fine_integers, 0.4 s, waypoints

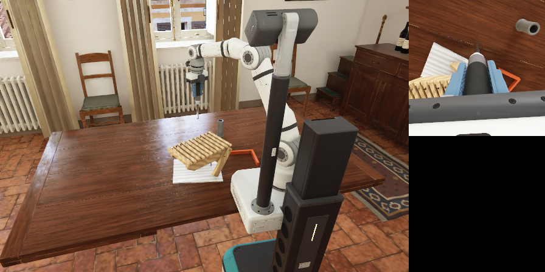R 563 300 333, 1 0 -100, 48 -88 0, 31. Base. Camera -795 508 874, 85 -15 -50, -18 -98 0
56333,29951,33304,-30419,-7812,-103,3088,0,0,0

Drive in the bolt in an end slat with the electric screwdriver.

44084,40998,35534,-30433,-7826,33,48,-9,0,-1
